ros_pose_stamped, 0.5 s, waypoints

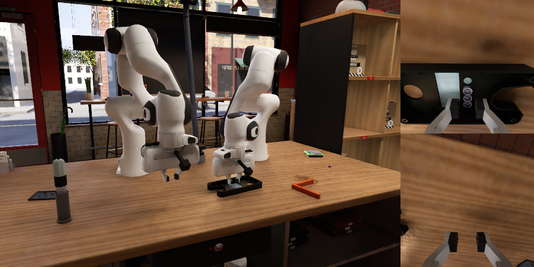R 570 -310 140, -1 -1 -100, 18 -98 0, 26. L 446 -3 41, 0 0 -100, 14 -99 0, 23. Camera 1410 -542 451, -91 36 -18, 37 93 0
right_pose: {position: {x: 0.5704, y: -0.3098, z: 0.1402}, orientation: {x: 0.996, y: 0.090, z: -0.004, w: 0.003}}
right_gripper: {position: 0.0264}
left_pose: {position: {x: 0.4462, y: -0.0025, z: 0.0408}, orientation: {x: 0.998, y: 0.068, z: 0.002, w: 0.002}}
left_gripper: {position: 0.0226}

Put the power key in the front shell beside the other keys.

right_pose: {position: {x: 0.5708, y: -0.3099, z: 0.1402}, orientation: {x: 0.996, y: 0.090, z: -0.003, w: 0.003}}
left_pose: {position: {x: 0.4395, y: 0.0807, z: 0.0764}, orientation: {x: 0.971, y: 0.241, z: 0.002, w: -0.001}}
left_gripper: {position: 0.0272}
